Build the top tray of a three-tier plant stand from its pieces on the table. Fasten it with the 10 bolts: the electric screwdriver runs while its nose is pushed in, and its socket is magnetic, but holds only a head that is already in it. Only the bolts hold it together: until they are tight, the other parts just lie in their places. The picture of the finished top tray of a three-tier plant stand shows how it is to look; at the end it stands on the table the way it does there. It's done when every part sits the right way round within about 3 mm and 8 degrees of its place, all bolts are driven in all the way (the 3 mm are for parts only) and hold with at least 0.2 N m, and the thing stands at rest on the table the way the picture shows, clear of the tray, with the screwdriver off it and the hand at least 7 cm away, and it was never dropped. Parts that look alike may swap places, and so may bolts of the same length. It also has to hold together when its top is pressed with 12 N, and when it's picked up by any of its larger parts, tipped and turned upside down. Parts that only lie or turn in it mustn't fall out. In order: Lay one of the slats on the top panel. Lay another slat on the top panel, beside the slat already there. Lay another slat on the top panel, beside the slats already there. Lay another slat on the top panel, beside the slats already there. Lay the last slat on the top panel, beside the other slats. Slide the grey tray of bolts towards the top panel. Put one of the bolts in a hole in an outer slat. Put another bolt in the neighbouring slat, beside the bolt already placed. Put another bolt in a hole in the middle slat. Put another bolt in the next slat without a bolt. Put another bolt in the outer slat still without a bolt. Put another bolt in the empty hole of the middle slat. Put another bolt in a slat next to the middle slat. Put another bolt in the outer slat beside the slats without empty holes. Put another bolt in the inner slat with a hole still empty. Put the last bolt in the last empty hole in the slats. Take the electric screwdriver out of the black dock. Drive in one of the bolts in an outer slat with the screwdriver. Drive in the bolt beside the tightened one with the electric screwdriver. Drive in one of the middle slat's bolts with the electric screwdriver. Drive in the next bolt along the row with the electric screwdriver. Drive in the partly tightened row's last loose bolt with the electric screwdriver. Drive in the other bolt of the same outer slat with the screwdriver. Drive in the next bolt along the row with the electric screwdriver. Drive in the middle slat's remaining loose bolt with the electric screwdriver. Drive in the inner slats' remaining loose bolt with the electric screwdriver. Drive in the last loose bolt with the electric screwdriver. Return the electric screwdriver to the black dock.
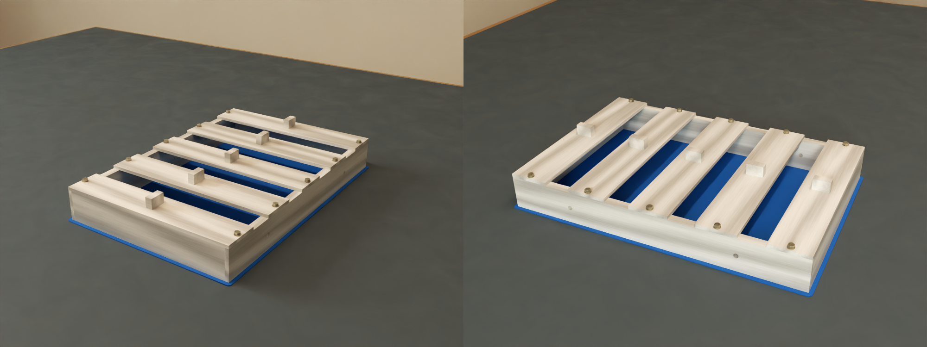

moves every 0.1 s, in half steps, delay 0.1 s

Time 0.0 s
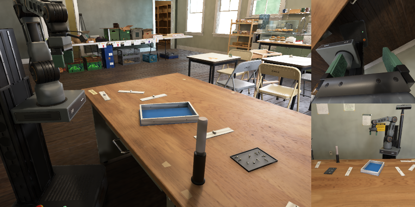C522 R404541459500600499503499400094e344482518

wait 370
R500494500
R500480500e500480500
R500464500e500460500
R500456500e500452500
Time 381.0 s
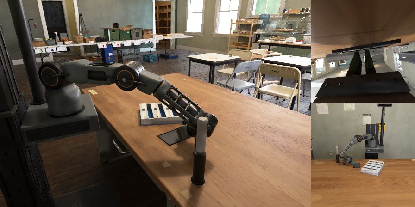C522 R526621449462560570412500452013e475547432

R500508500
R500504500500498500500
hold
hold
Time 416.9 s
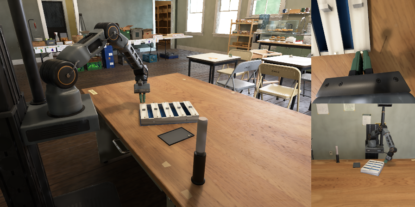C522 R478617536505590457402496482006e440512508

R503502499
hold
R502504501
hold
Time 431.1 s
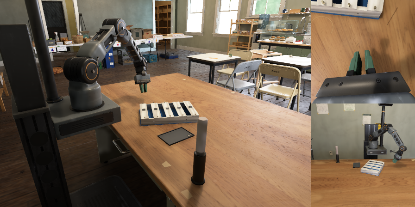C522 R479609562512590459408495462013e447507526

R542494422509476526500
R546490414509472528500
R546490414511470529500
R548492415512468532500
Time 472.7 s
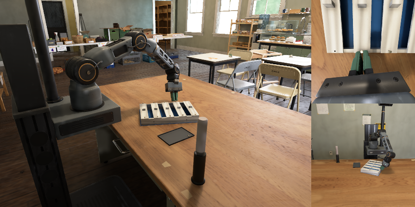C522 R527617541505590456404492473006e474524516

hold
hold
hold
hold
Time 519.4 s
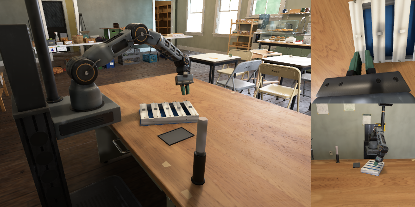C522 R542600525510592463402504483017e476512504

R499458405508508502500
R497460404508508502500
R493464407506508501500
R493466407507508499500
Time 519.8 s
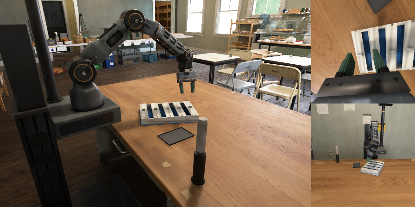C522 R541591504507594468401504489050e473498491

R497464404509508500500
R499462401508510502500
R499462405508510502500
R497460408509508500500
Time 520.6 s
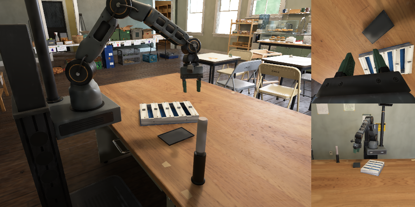C522 R540575462504598480400504503050e464485468

R494474400508508502500
R494478398508510502500
R490480396509510500500
R489480397507508499500
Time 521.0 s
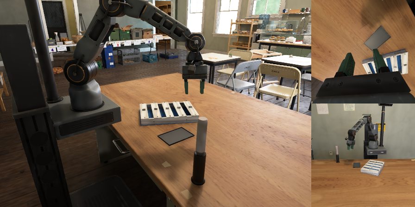C522 R538568437502599487401503511050e461483456

R493480402506508501500
R498478402506508501500
R495478399507508499500
R493478395507508499500
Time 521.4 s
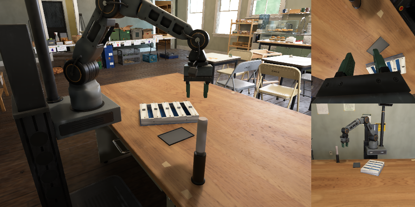C522 R536564415501600493401502517050e462486447

R493482395506508501500
R493488395506506501500
R491494398504506500500
R489504413504506500500
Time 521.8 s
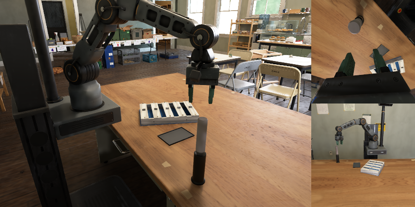C522 R535560392500600498402500522050e465493435

R494522441
R499530469
R501526489500500500500
R501518498
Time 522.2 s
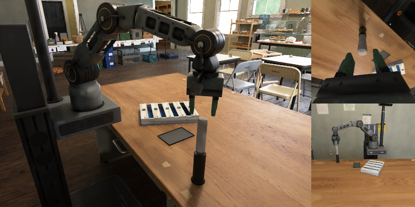C522 R533564381500600500403500524050e467498430

hold
hold
hold
hold
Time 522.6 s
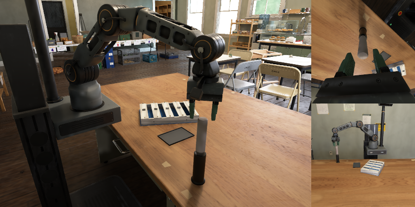C522 R534566381500600500403500524050e467498430

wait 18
R500508500
R500518500
R502530501
R501538503
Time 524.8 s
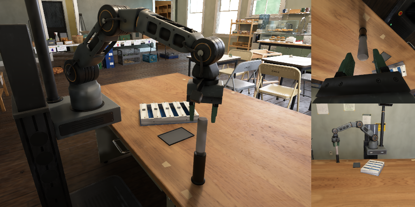C522 R534569381500600500403500524050e467499430

R501542503
R502540501
R502534501
R502528501
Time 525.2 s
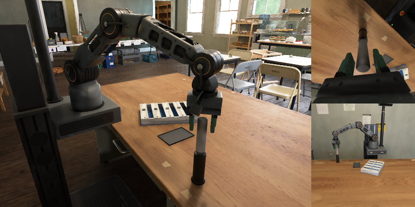C522 R534579381500600500403500524050e469502429

R500520500
R501514498
R501508498
hold
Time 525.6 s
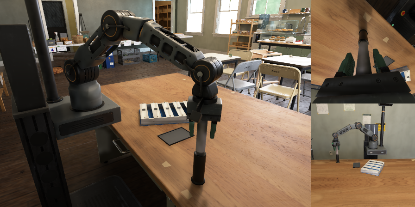C522 R534582381500600500403500524050e470503428

R500500500500502500460
R500500500500502500460
R500500500500500500460
hold
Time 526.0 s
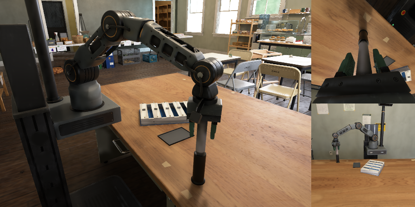C522 R534582381500600500403500525046e470503428

R499498502500500500460
hold
hold
hold
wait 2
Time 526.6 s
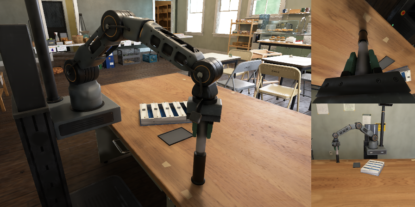C522 R534582381499600500403499525030e470503428

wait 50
R502486501
R501464503
R501434503
R502408501
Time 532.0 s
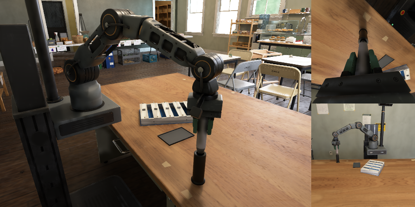C522 R534577382500600500403499525030e470502429

R502398501
R499398502
R502408522500498500500
R507422552500496500500
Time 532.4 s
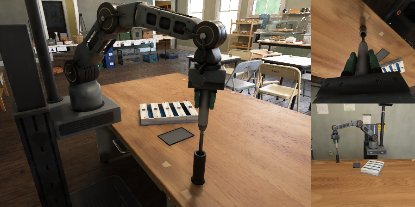C522 R534556382500600500403500525030e467497431

R515446580500494500500
R519472593500494500500
R518488602500494500500
R516496606500494500500
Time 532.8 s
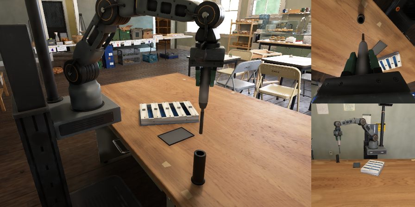C522 R538546400500600500402500520030e464490439

R515498607500492500500
R517500608500492500500
R515504607500492500500
R513510606502492501500
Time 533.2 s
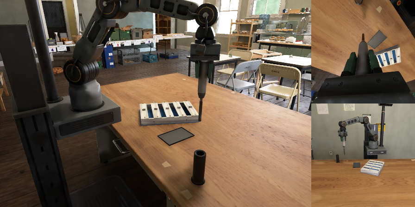C522 R541546423500600499401500515030e462485450

R514512602502492501500
R514510597500492500500
R516512598501492498500
R514518602501494498500
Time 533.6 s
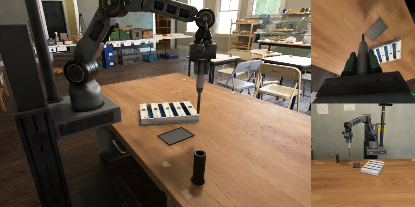C522 R545550448500600500400500508030e463484460

R513524604500494500500
R516528606500492500500
R515530603502492501500
R513530599502494501500
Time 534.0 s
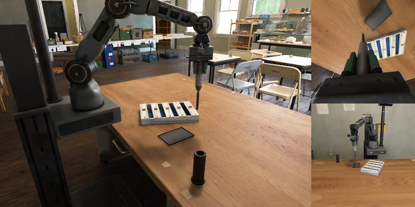C522 R548555468500600499400500503030e465485466

R512534592500494500500
R511540582500494500500
R509542558
R506540531501498498500
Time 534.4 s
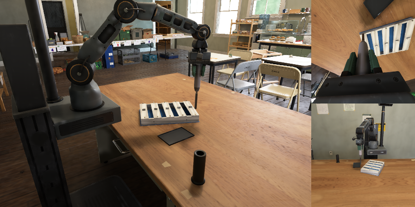C522 R550563488499600500400499499030e470490474

R501532510
R502520501
R500510500
hold
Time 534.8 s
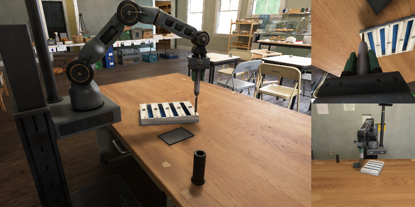C522 R551570490500600500400500499030e472492476

hold
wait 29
R500500500
R499504497
R498504496
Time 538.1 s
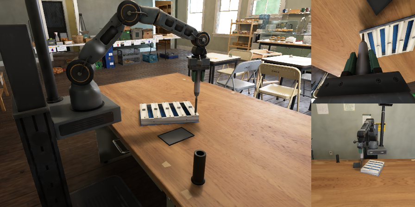C522 R551570490500600500400500499030e472492476

R499502497
R500500500
hold
R498500499
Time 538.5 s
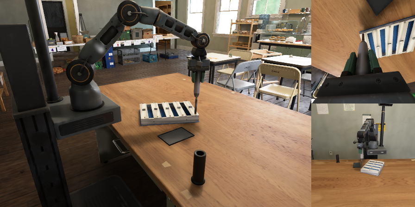C522 R550571489500600500400500499030e472492475

R501502498
hold
R501498503
hold
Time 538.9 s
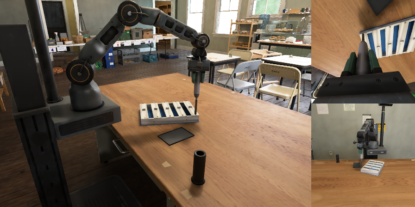C522 R551572489500600500400500499030e473493475

R501498503
hold
hold
R500502500
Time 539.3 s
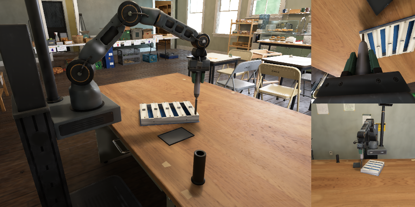C522 R551572490500600500400500499030e473493476

R501504498
R499506497
R498508499
hold
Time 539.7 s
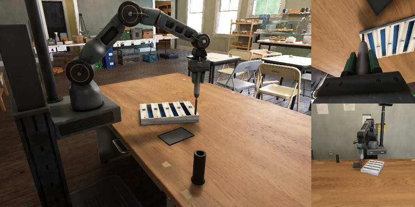C522 R551572490500600500400500499030e473493476

R499508502
hold
R500508500
R500508500
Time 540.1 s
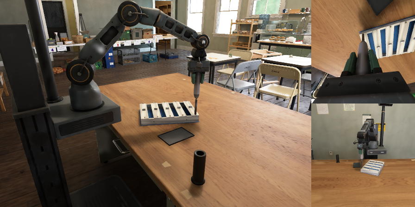C522 R550573490500600500400500499030e473493476

hold
R499508502
R500508500
hold
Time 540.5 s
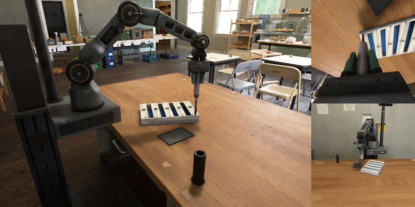C522 R550573490500600500400500499030e473493476

hold
R500508500
R501508498
hold
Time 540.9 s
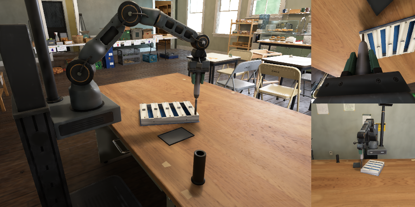C522 R550573490500600500400500499030e473493476

R500508500
R500508500
hold
hold
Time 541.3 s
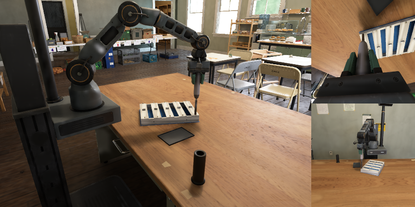C522 R551573490500600500400500499030e473493476

R500508500
hold
hold
hold
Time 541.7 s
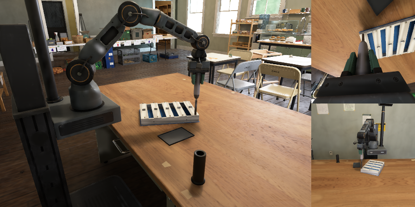C522 R551573490500600500400500499030e473493476

hold
R500508500
hold
hold
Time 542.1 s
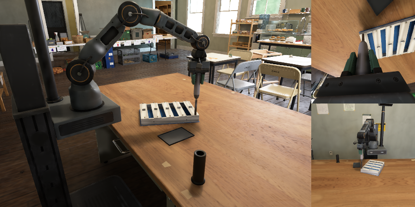C522 R551573490500600500400500499030e473493476

R501508503
hold
R500508500
hold
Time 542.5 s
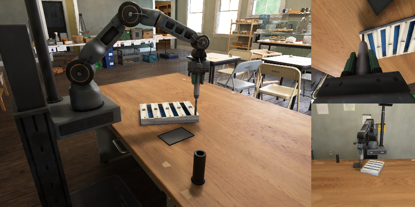C522 R551574490500600500400500499030e473493476

hold
hold
R500508500
hold
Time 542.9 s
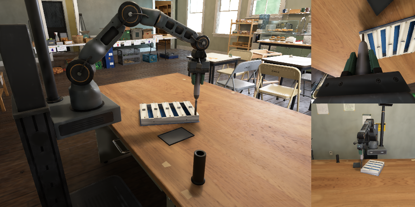C522 R551574490500600500400500498030e473493476

hold
hold
hold
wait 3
R500504500500494500500
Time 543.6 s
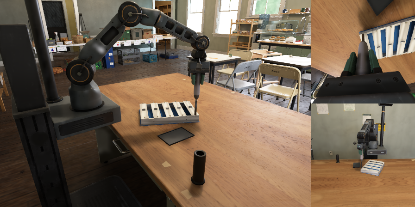C522 R551574490500600500400500499030e473493476

R500500500500490500500
R500488500500492500500
R500476500
R500476500
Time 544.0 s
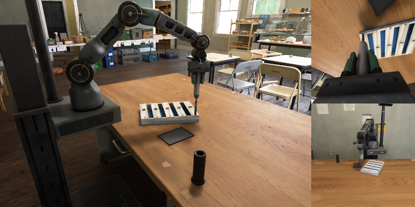C522 R551572490500600500400500493030e473493476

R500488500
hold
hold
hold
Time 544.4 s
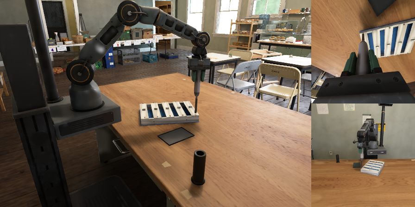C522 R551570490500600500400500493030e472492475

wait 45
R491496500
R473490499
R454488497
R440490492
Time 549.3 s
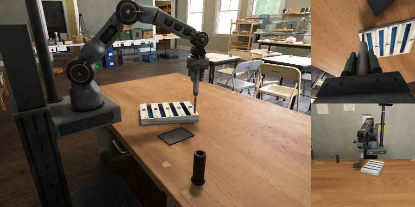C522 R548570490500600500400500493030e470490475

R441496490
R453502494
R469506498
R482510499
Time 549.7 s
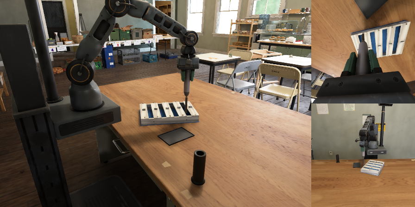C522 R536569488500600500400500493030e460483474

R491508500
hold
R498502499
R498502499
